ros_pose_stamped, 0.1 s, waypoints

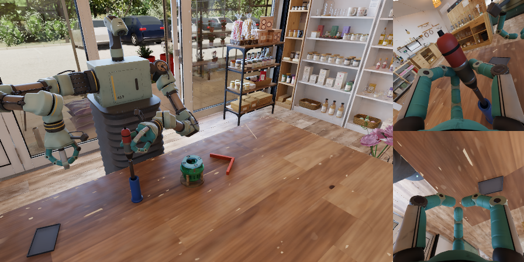R 403 -373 959, 0 -1 -100, 42 -91 1, 14, tips 0 -15 133, 13 8 133, -13 7 132. L 512 -164 1020, 50 -86 -3, -86 -50 3, 20, tips 0 30 147, 6 -10 139, -5 -11 139. Base. Camera 1256 -400 1460, -72 52 -46, 59 81 -1
right_pose: {position: {x: 0.4025, y: -0.3731, z: 0.9592}, orientation: {x: 0.976, y: 0.217, z: 0.000, w: 0.004}}
right_gripper: {position: 0.0136}
right_thumb: {thumb_x: 0.0000, thumb_y: -0.0148, thumb_z: 0.1327}
right_index: {index_x: 0.0126, index_y: 0.0077, index_z: 0.1328}
right_middle: {middle_x: -0.0129, middle_y: 0.0073, middle_z: 0.1324}
left_pose: {position: {x: 0.5120, y: -0.1640, z: 1.0196}, orientation: {x: 0.626, y: -0.348, z: 0.599, w: 0.356}}
left_gripper: {position: 0.0199}
left_thumb: {thumb_x: 0.0000, thumb_y: 0.0299, thumb_z: 0.1472}
left_index: {index_x: 0.0059, index_y: -0.0105, index_z: 0.1389}
left_middle: {middle_x: -0.0049, middle_y: -0.0108, middle_z: 0.1386}
base: {forward: 0.0000, left: 0.0000, turn_left: 0.000}

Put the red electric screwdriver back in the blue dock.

right_pose: {position: {x: 0.4025, y: -0.3722, z: 0.9600}, orientation: {x: 0.976, y: 0.219, z: 0.002, w: 0.000}}
right_thumb: {thumb_x: 0.0000, thumb_y: -0.0142, thumb_z: 0.1327}
right_index: {index_x: 0.0122, index_y: 0.0069, index_z: 0.1327}
right_middle: {middle_x: -0.0119, middle_y: 0.0074, middle_z: 0.1326}
left_pose: {position: {x: 0.5122, y: -0.1627, z: 0.9711}, orientation: {x: 0.629, y: -0.346, z: 0.594, w: 0.362}}
left_gripper: {position: 0.0052}
left_thumb: {thumb_x: 0.0010, thumb_y: 0.0034, thumb_z: 0.1358}
left_index: {index_x: -0.0061, index_y: 0.0084, index_z: 0.1249}
left_middle: {middle_x: 0.0044, middle_y: 0.0026, middle_z: 0.1303}
base: {forward: 0.0000, left: 0.0005, turn_left: 0.000}
